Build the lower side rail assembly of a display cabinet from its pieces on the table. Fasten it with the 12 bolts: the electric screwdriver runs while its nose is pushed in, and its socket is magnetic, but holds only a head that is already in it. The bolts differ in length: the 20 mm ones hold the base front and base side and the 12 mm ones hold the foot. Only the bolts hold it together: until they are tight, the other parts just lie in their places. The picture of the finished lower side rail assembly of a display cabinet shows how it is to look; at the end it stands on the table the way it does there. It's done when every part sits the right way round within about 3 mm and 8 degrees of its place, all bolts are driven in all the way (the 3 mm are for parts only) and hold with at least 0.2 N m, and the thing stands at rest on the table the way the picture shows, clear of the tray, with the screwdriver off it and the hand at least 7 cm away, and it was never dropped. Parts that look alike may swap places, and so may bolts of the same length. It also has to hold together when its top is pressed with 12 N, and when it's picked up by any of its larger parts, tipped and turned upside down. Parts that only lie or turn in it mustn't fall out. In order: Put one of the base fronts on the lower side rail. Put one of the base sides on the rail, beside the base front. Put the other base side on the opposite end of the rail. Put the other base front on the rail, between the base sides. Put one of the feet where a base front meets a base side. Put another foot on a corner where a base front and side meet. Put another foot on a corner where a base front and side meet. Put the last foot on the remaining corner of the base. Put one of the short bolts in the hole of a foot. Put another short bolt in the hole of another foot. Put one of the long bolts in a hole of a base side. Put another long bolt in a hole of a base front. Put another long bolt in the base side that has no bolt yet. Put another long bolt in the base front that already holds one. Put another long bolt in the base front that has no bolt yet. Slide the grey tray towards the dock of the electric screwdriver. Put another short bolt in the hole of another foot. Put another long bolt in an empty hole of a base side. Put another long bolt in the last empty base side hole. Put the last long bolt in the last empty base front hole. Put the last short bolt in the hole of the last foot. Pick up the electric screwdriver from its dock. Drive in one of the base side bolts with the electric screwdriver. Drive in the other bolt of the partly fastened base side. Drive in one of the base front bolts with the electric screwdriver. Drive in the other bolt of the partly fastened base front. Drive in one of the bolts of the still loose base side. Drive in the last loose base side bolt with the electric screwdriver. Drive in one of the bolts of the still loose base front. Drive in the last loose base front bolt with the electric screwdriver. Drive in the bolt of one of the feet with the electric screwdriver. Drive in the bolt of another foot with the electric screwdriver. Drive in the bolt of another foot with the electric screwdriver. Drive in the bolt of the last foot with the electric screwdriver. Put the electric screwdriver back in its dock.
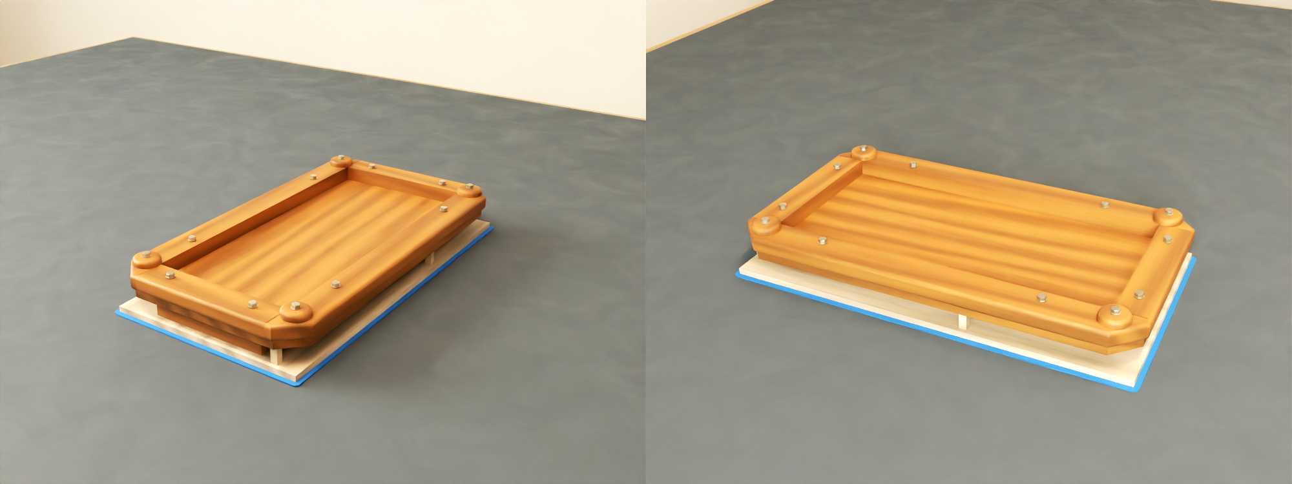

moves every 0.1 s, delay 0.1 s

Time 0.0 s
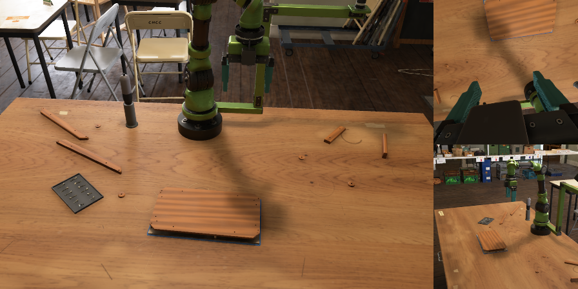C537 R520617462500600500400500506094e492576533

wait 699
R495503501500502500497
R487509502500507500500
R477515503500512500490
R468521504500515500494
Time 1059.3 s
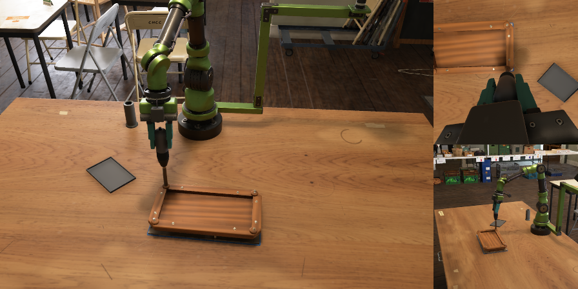C537 R464657454501597477400500496035e484575537

hold
hold
hold
hold
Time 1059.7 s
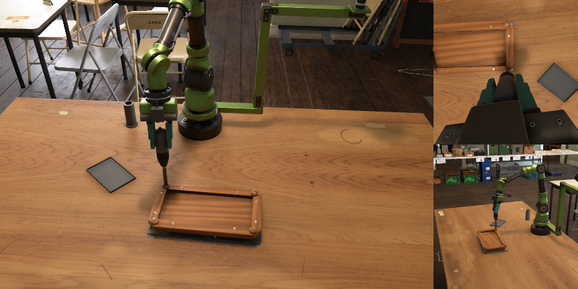C537 R464657454501597477400500496035e484575537

hold
hold
hold
hold
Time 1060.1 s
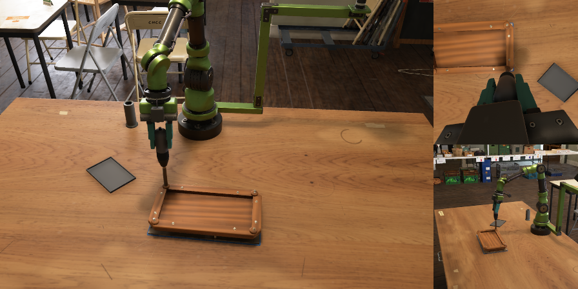C537 R464657454501597477400500496035e484575537

hold
hold
hold
hold
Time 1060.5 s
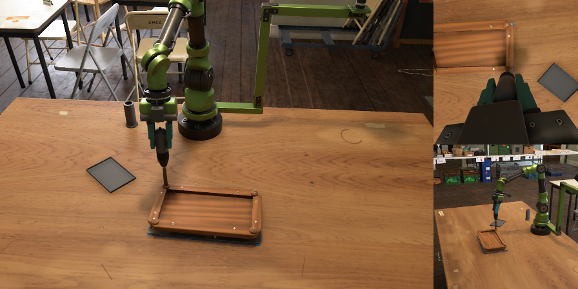C537 R464657454501597477400500496035e484575537

hold
hold
hold
hold
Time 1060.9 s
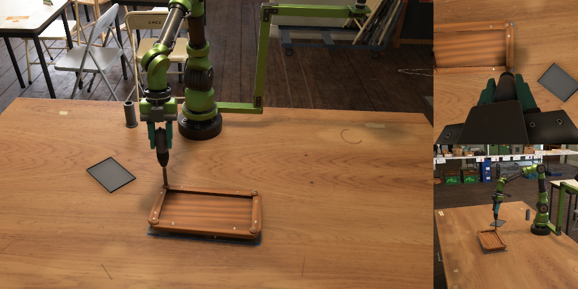C537 R464657454501597477400500496035e484575537

hold
hold
R500502501
R500499500
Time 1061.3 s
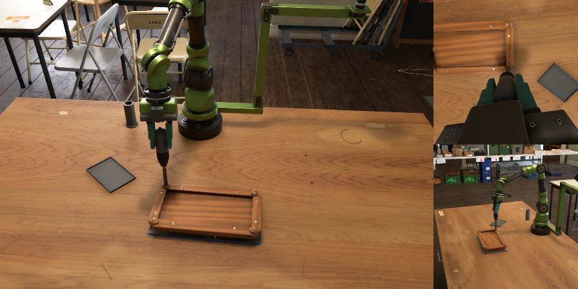C537 R464657454501597477400500496035e484575537

R500496500
R500494500
R499490498500500500500
R497486493500500499500
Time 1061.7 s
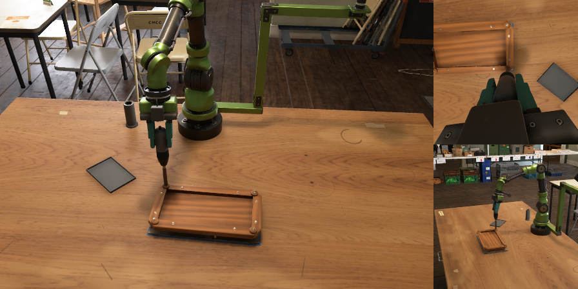C537 R464655454501597477400500496035e484575538

R494486485499500498500
R490490473498500496500
R486494463497500495500
R484495458497500494500
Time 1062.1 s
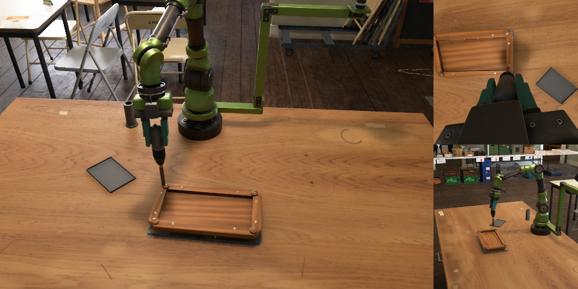C537 R462651447505597476400504496035e483576532

R484495457497500494500
R485497462497500495500
R488498469497500496500e483513476
R492498479498500497500
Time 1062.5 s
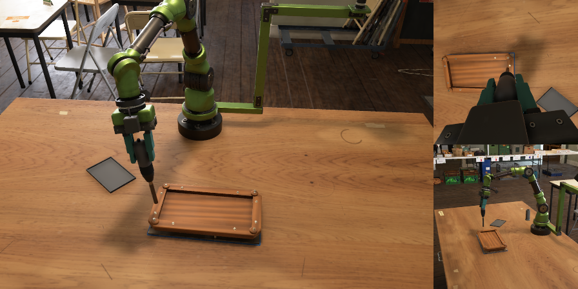C537 R455650427514595473401513495035e474583513

R495498488498501498500
R498499494
R499501498500500500500
hold
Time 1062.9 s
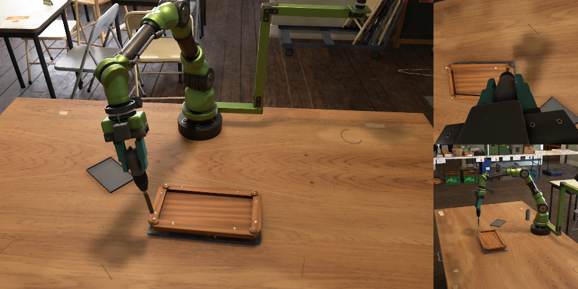C537 R453649422516594471401516496035e472585510

hold
hold
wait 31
R500501501
R500504502
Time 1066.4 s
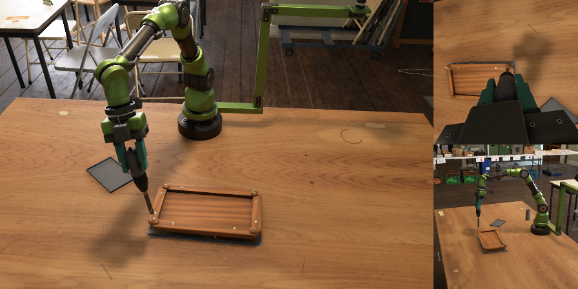C537 R453650422516594471401516495035e472585510

R500506502
R501507500
R501506500
R501505500
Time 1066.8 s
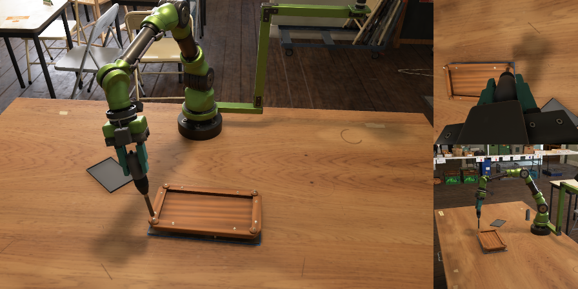C537 R453653422516594471401516496035e472585510

R501504500
R501503500
hold
R500500500
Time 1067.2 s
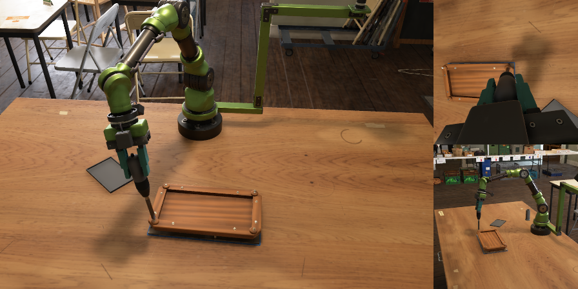C537 R454655422516594471401516496035e472585510

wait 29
R500500500
hold
R500501500
R500501500
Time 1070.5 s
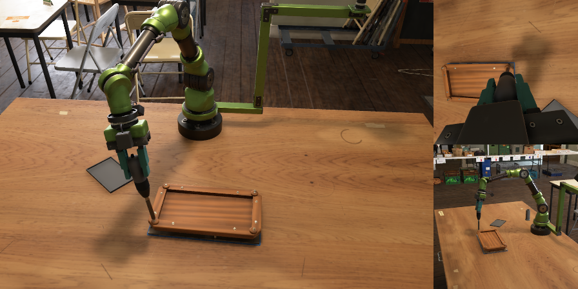C537 R454655422516594471401516496035e472585510

R502500500500500501500
R504499499501500502500
R506498498502500504500
R507497497502500505500
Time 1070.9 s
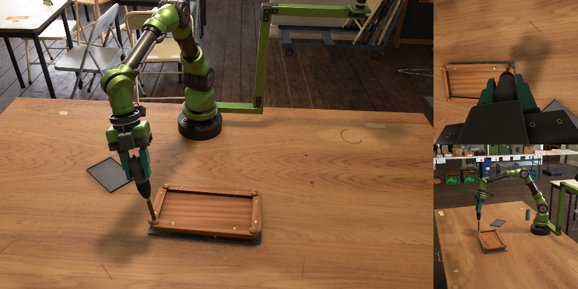C537 R455656422514595472401513496035e473585509

R508498496502500506500
R509498496503500506500
R509499496503500505500
R507499497502500504500
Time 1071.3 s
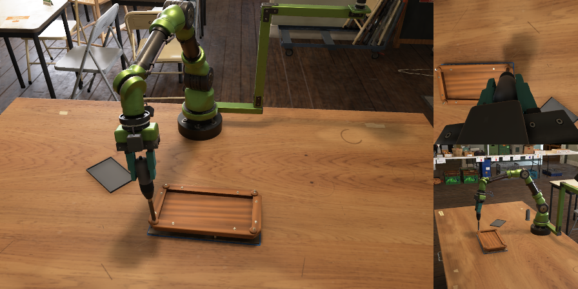C537 R459655420505597476400504496035e477585508

R505499498501500503500
R504500499
R501500499500500501500
hold
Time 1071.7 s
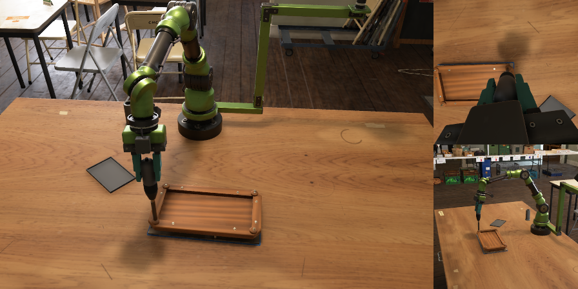C537 R461655420501597477400501496035e478585507

hold
hold
hold
hold
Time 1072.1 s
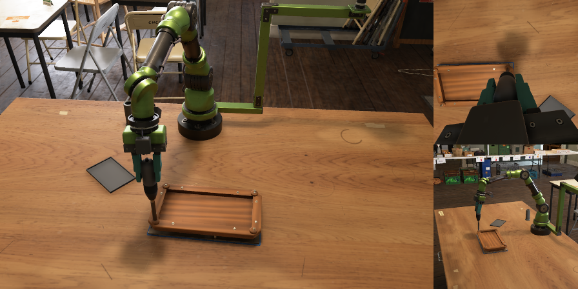C537 R461655419501597477400500496035e478585507

hold
hold
hold
hold
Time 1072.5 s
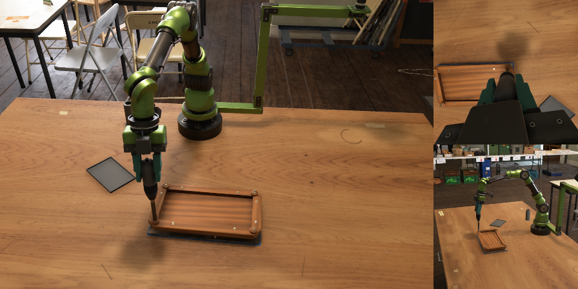C537 R461655419501597477400500496035e478585507

hold
hold
hold
hold
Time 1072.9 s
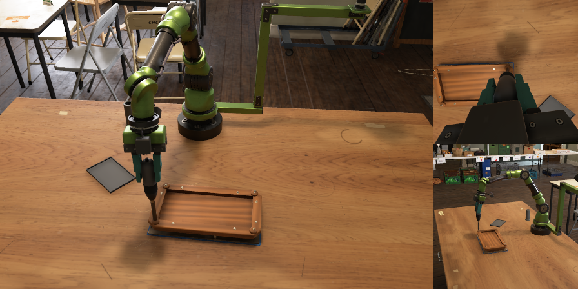C537 R461655419501597477400500496035e478585507

hold
hold
hold
hold
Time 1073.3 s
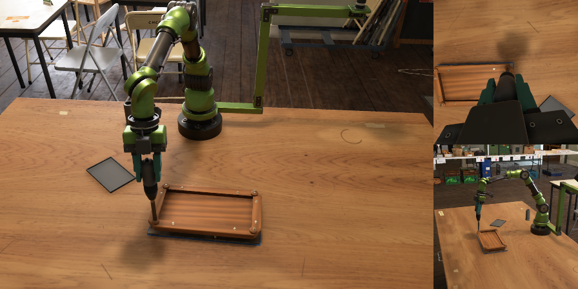C537 R461655419501597477400500496035e478585507

hold
hold
hold
hold
